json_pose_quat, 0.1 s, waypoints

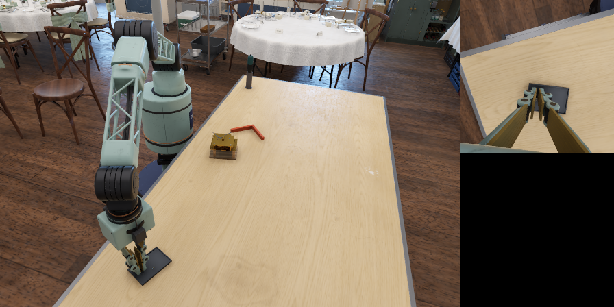R -3 -1017 26, -1 0 -100, 73 68 0, 6. Base. Camera 211 -1591 867, 8 80 -59, 100 -9 2
{"arm": {"position": [-0.003, -1.017, 0.026], "rotation": [0.004, -0.400, -0.916, 0.000], "gripper": 0.006}, "base": [0.000, 0.000, 0.000]}

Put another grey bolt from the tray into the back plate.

{"arm": {"position": [-0.003, -1.017, 0.060], "rotation": [0.004, -0.401, -0.916, 0.000], "gripper": 0.000}}
